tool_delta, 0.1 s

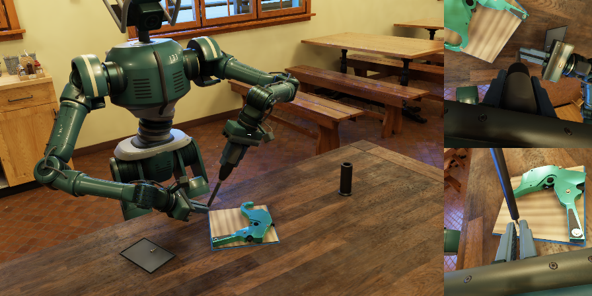R -107 648 1049, 69 54 48, 45 20 -87, 7. L -15 502 1064, -47 88 -3, -77 -42 -49, 36. Base. Camera 740, -3 39 92, 100 7 0

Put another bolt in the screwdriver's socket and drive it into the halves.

R490499470499490493502 L501495484503501500465
